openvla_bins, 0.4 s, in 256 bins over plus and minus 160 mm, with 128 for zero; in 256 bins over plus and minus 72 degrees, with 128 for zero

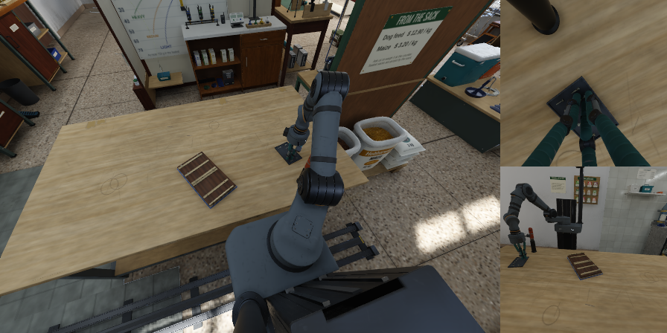R 227 -57 965, -7 59 80, -81 43 -39, 12. Base. Camera 788, 0 -56 -83

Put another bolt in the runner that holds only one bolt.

130 129 130 128 128 128 25 128 128 128
